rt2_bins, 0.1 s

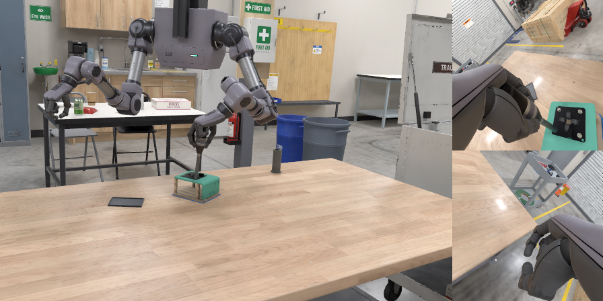R 535 -291 243, 0 0 -100, 96 -26 0, 1, tips 15 35 108, 22 59 110, 5 43 74, -11 40 66, -27 38 59. L 447 264 202, 3 -13 -99, -47 87 -13, 24, tips 15 -29 124, 22 -68 125, 5 -69 125, -12 -43 56, -28 -40 51. Base. Camera 1913 894 560, -91 -33 -23, -35 93 6

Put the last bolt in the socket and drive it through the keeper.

0 128 128 128 128 128 128 252 128 128 128 128 128 128 128 128 128 128 128 128 128 128 128 129 125 128 134 129 128 229 128 128 128 128 128 128 128 128 128 128 128 128 128 128 128 128 128 128
